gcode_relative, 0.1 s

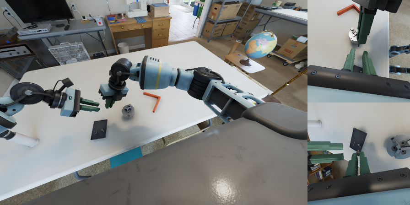R 519 83 165, -3 54 -84, 34 -79 -51, 7. L 520 137 177, 3 -69 -73, -100 1 -5, 20. Base. Head -20 53. Camera 167 -25 578, 56 -21 -80, -34 -94 0

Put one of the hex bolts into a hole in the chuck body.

T1 G91 G1 X0.4 Y-2.9 Z-1.7 A-1.9 B1.7 C-3.7 S0.2
T2 G91 G1 X-1.7 Y5.8 Z-4.0 A3.1 B-3.3 C-5.1 S19.6
